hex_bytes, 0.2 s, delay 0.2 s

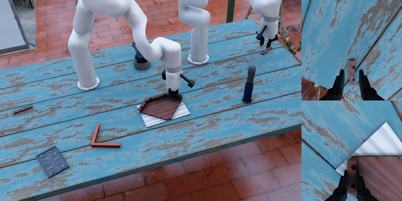R 41 1063 1238, 0 100 -1, -44 0 -90, 16. L 590 1037 1603, 0 100 0, -72 0 69, 32. Camera 1113, -5 67 74, 100 7 0

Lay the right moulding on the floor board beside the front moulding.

7FF7FF80B800800800FFF800800800800800800A2D
